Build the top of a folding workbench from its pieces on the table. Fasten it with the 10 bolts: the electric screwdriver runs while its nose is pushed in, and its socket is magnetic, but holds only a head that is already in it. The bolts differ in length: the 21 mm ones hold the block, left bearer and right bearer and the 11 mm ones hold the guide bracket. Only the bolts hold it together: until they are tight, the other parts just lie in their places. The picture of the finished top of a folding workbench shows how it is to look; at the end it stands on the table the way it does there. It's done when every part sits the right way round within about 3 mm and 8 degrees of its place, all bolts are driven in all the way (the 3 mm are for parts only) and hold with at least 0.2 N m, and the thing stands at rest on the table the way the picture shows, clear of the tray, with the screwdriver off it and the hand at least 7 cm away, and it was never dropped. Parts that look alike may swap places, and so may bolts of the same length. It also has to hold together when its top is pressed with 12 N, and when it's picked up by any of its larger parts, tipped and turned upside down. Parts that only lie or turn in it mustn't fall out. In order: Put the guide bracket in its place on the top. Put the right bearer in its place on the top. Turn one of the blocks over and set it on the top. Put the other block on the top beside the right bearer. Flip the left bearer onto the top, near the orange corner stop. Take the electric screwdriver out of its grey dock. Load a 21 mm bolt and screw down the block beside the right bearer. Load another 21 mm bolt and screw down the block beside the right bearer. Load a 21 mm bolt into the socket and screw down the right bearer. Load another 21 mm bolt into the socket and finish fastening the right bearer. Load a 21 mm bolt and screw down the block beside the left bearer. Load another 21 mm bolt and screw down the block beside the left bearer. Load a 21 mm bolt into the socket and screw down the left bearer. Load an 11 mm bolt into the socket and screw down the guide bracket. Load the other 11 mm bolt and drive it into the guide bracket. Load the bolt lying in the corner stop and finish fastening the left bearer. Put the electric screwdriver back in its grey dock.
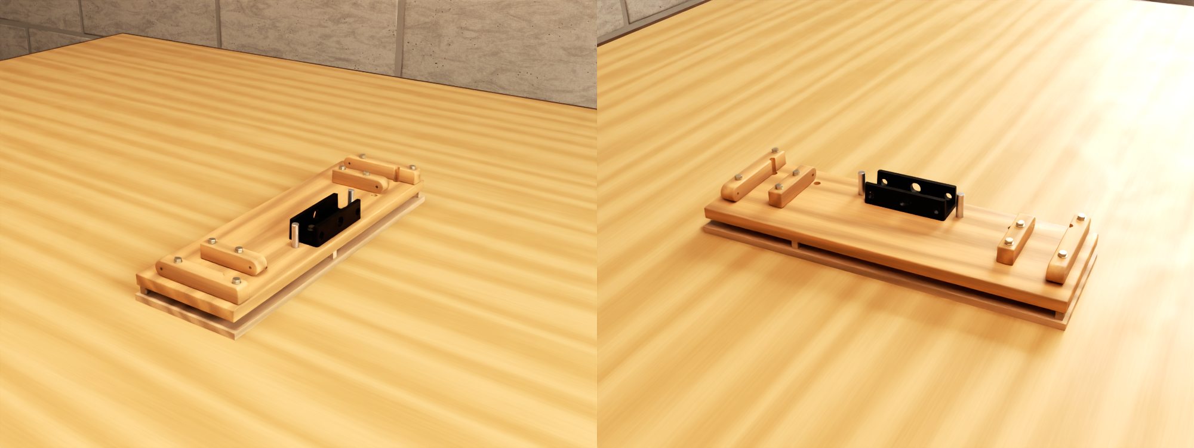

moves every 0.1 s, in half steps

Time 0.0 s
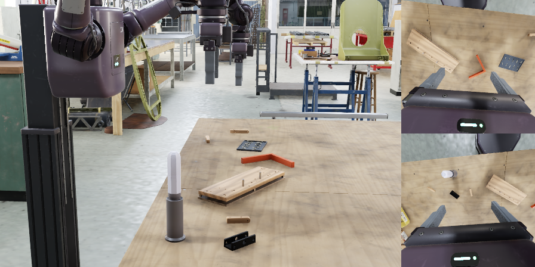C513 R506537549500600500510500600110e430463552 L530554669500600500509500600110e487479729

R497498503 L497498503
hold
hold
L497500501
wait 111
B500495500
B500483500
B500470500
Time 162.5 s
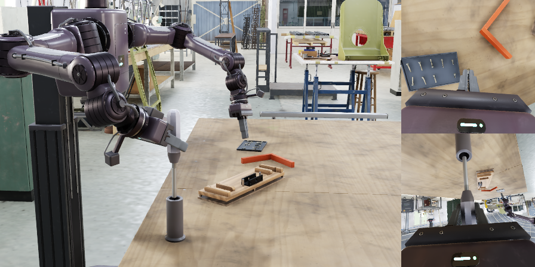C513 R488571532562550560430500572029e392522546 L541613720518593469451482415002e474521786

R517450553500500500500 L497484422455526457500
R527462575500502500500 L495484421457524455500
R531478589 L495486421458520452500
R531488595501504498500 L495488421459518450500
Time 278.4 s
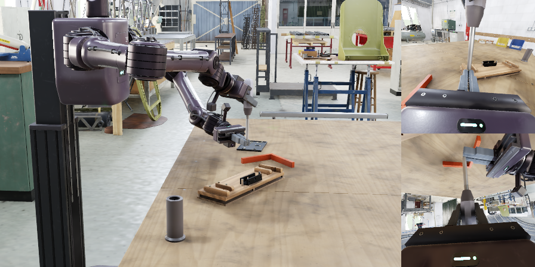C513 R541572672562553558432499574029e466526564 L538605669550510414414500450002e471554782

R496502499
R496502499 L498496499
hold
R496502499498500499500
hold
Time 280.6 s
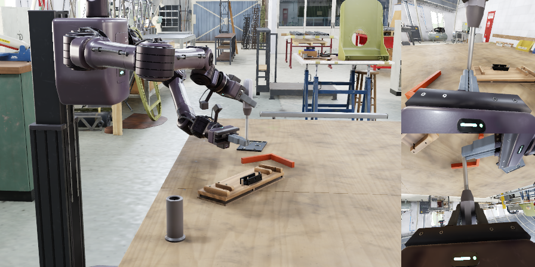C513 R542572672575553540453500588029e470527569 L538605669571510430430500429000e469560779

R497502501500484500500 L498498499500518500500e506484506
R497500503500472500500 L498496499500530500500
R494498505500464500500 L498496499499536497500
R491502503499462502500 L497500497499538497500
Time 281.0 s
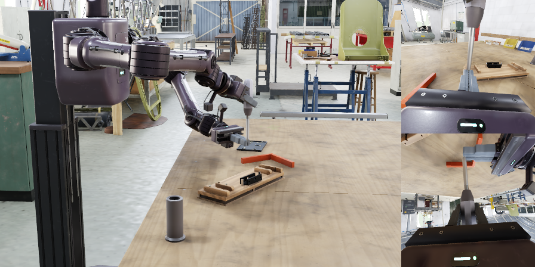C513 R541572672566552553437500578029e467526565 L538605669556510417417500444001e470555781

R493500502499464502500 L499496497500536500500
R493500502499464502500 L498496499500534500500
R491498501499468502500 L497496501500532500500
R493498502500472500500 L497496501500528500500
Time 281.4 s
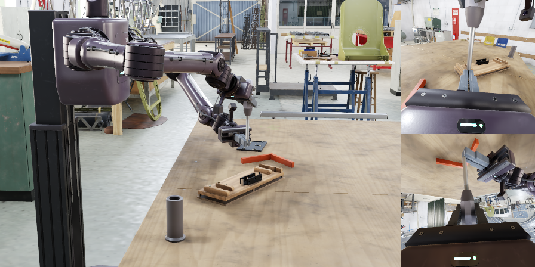C513 R540572673550552569419500558029e464527562 L538605669531510405405500469002e473552780

R496500501499486502500 L497496501500512500500
R499500497497506501500 L498496499498494499500
R501498498498522499500e505496506 L498496499499480497500
R501498498500530500500 L497496501501470498500
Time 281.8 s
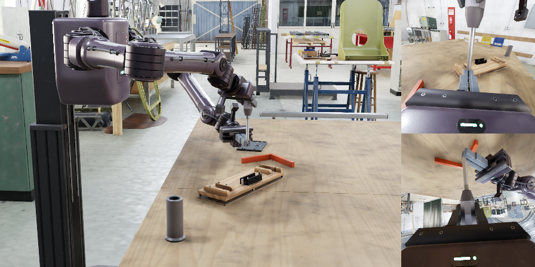C513 R541572673550553568419500559029e464526562 L538605669532510406405500468002e473551780

R501498496500530500500 L497496501500468500500
R499502496500528500500 L496500501499472502500
R501498498500518500500 L499496502498484499500
L499496502499494497500
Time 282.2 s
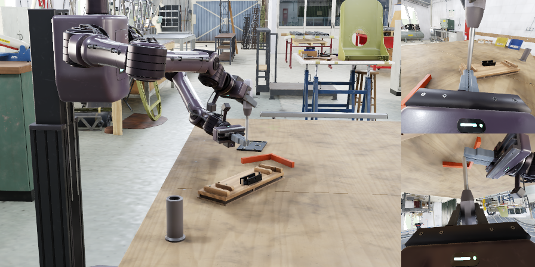C513 R541572673562553558432500573029e466527564 L538605669550510414413500450001e470553781

hold
R496498499500500500500
hold
hold
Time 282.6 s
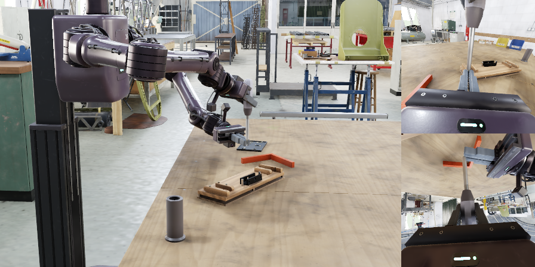C513 R541572673563553557432500574029e466527564 L538605669550510414414500450002e470553781

hold
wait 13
R496500499500502500500 L498496499500498500500
R499502496500516500500 L499496497500484500500
R500502494499530502500 L499496497498470499500
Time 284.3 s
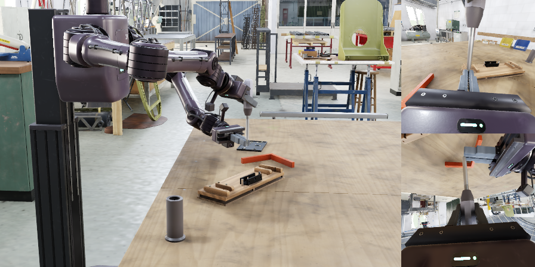C513 R541572672567553552439500579029e466527564 L538605669557510419418500443002e469554781

R499502496500536500500 L498494499499464497500
R501502496502532501500 L499496502499468497500
L500496500498484499500
R499502502501496498500 L501496498498504499500
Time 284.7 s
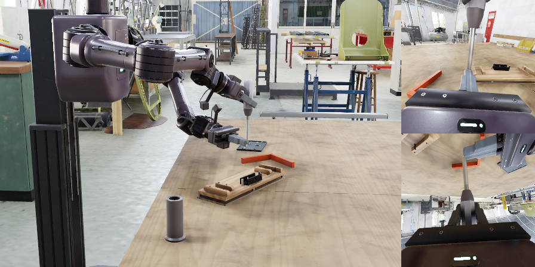C513 R542573671575553540453501588029e470528569 L538605670571510430429500429000e468559779

R496500507500480500500 L499496496500522500500
R493500508501468503500e483492480 L497494497500534500500
R491500508504464501500 L497494497499536497500
R496498499500502500500 L498498499500498500500
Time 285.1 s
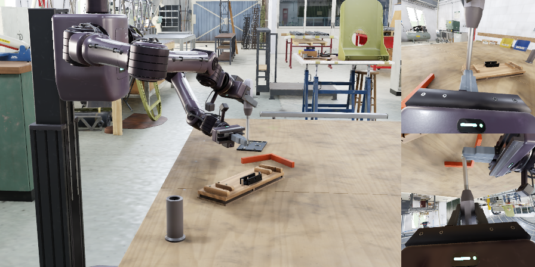C513 R542573672566553553437500578029e467527565 L538605669555510417417500444000e469554781

hold
hold
hold
hold
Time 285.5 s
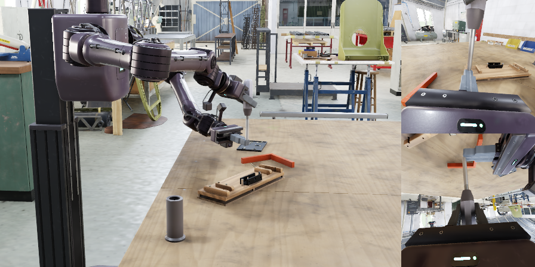C513 R541573672569554548442501582029e468527566 L538605670561510421421500439000e468555780

hold
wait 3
R498496499
hold
hold
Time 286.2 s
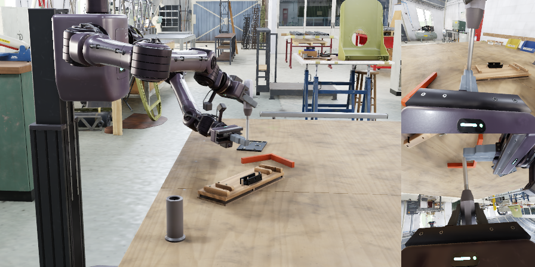C513 R542573672569553548442501582029e468527566 L538605669561510421421500439000e468555780

R498496499
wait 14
R498494499
R498490499
R496484501
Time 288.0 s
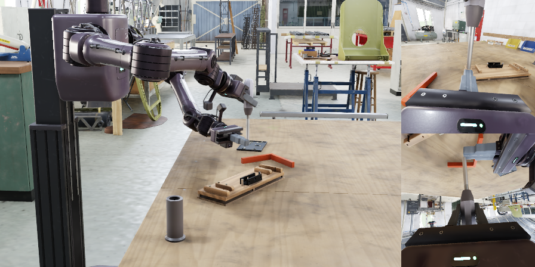C513 R542572672569553548442501582029e468527566 L538605669561511421421500439000e468555780

R496482501
R498478499
R499478497
R502482492
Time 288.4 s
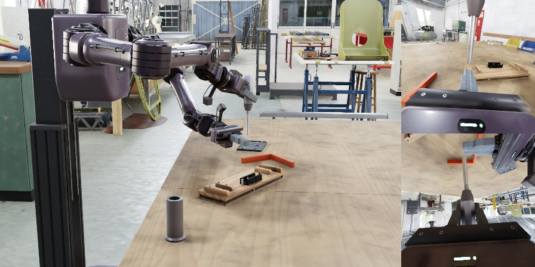C513 R542568672569553548442501582029e468525566 L538605669561510421421500439000e468555780

R505488489
R506492487
R507494485
R505494491
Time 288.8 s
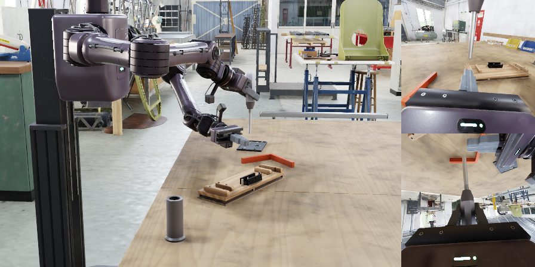C513 R544566670569553548442501582029e467525565 L538605669561511421421500439000e468555780

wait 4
R496498499
hold
hold
hold
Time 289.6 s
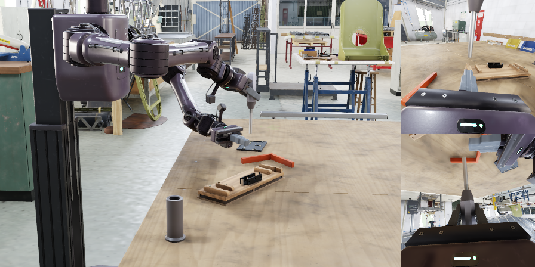C513 R544566670569553548442501582029e467525565 L538605669561511421421500439000e468555780

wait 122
L494498506
L487498521
L485500541503500505500
L489504562506500514500
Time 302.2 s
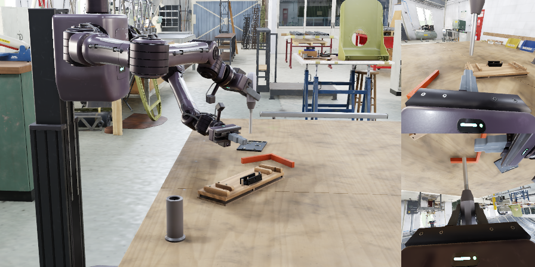C513 R544566669569553548442501582029e467525565 L536605674561512421421499439000e466553784

L497508577513498527500
L506510583519494539500
L509508586523492549514
L510508585526490552513
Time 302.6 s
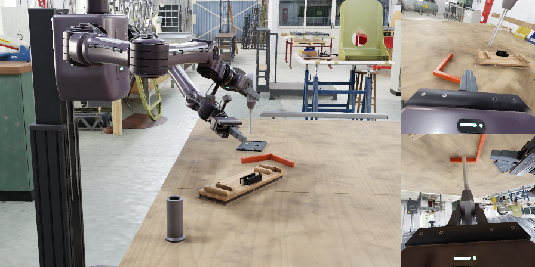C513 R544566670569553548442501582029e467525565 L538607693556539427426485435000e459540794

L508510584528488553500
L505510585528484553500
L505512587530482551500
L505514587533480550500
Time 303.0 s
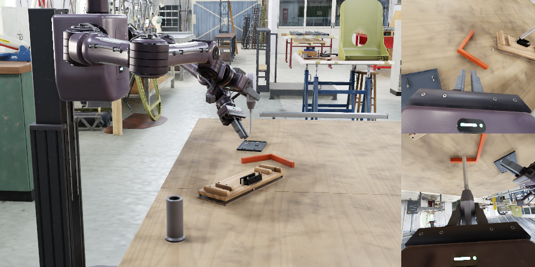C513 R544566670569553548442501582029e467525565 L539610712542573446443475422013e458531797

L507512586534478546500e549480477
L510510585535476544500
L510510585537474543500
L510512583538474541500
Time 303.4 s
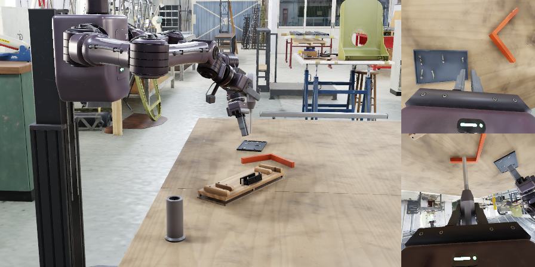C513 R544566670569554548442501582029e467525565 L542613732521594474466482408013e468528791

L509514580535476536500
L507520578530480530500e561492445
Re502496501 L507528567523486520500e548490454
L505532545514494509500
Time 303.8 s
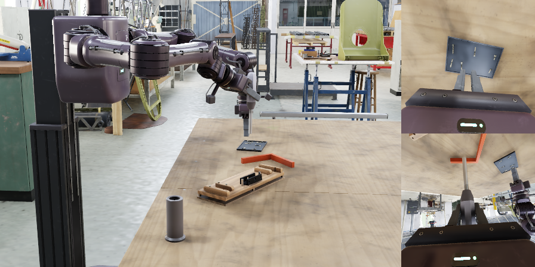C513 R544567670569554548442501582029e467525565 L544618750501600497484497401013e479526781

L501532523505498504500
L498528508
L498516499
hold
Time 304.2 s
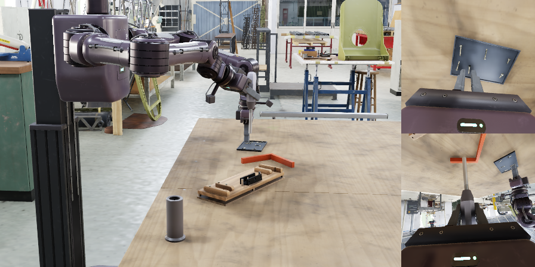C513 R544566670569553548442501582029e467524565 L545624753499600499485499401013e481527779

hold
hold
hold
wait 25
L499502497502502501500
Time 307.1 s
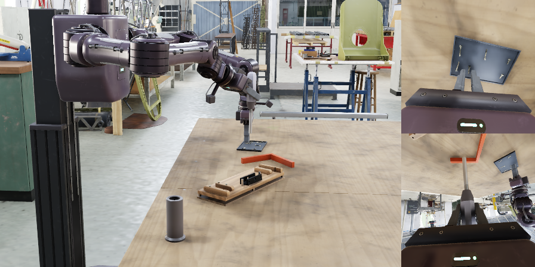C513 R544566670569553548442501582029e467524565 L545624753500600500485499401013e481528779

L499508497503506499500
L497512497501506498500
L496510499
L498504499
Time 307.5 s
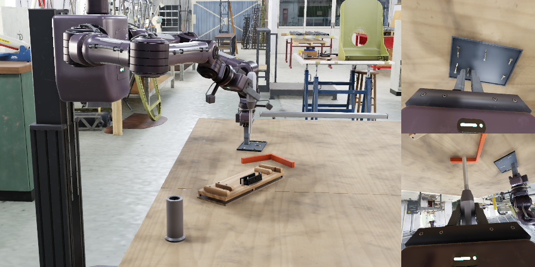C513 R544566670569553548442501582029e467524565 L545626752500600500482500402013e481528779

hold
hold
L498504499500500500494
hold
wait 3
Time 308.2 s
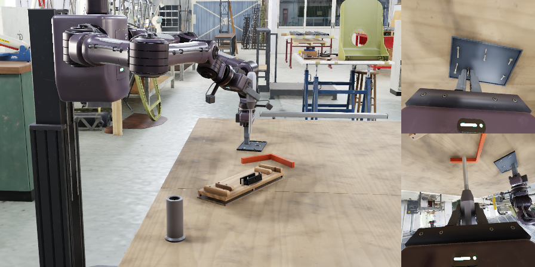C513 R544566670569553548442501582029e467524565 L545626752500600500481500402004e482528778

hold
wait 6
L501504498
L505504497
L507502498
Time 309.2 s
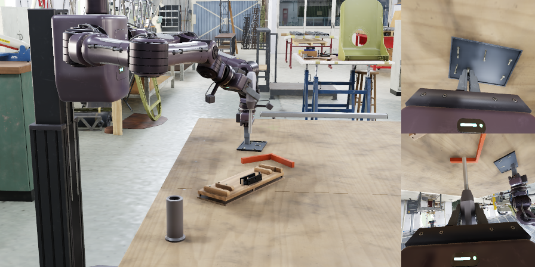C513 R544566670569553548442501582029e467524565 L545626752500600500482500402004e482529778

L507502498
hold
hold
L501502498500500500495
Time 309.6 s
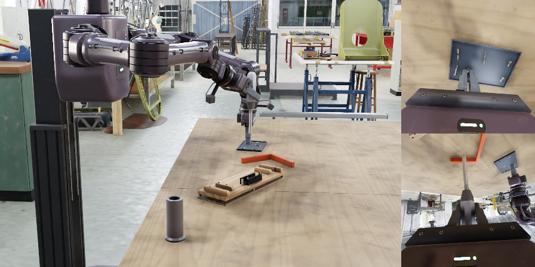C513 R544566670569553548442501582029e467524565 L546626752500600500482500402004e483529777

hold
hold
L498502499
hold
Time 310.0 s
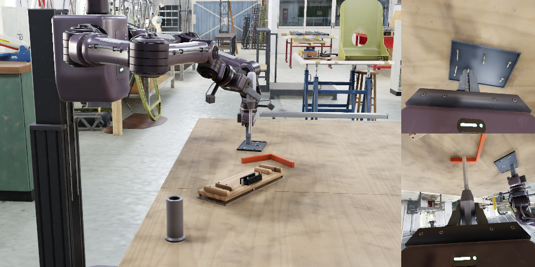C513 R544566670569553548442501582029e467524565 L546626752500600500481500402002e483529777

hold
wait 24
L496488499
L495470494
L494454477495504496500
